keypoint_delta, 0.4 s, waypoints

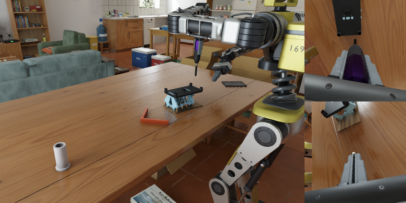R 384 426 1388, -54 60 -58, -56 26 79, 2. L 243 236 1261, -1 100 0, -28 0 96, 32. Base. Camera 520, 0 38 92, 100 -1 0

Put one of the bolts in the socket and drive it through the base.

R427513439473426477473417467 L500499500503500490498500509 B500500500
